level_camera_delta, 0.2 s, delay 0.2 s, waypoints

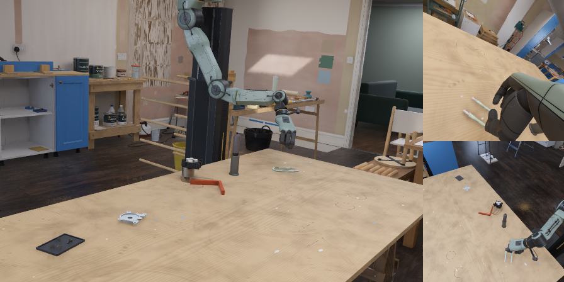R 408 510 2200, 0 100 -1, 15 -1 -99, 4, tips 22 40 128, 24 73 130, 8 52 90, -14 48 80. Base. Camera 615, 1 22 98, 100 -7 0

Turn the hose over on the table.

R497561501499500500501t500500500i500500500m500500500r500500500 B499500500
